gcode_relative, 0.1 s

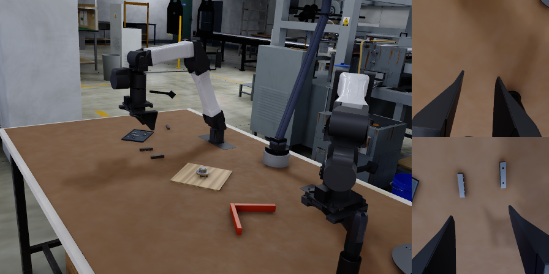R 397 -295 121, 0 -1 -100, 3 100 -1, 75. L 329 516 104, -6 -2 -100, 10 99 -3, 44. Camera 1032 922 531, -57 -76 -31, -81 58 6

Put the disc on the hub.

T2 G91 G1 X-13.1 Y15.8 Z-3.3 A-0.2 B-0.1 C-0.4 S40.2
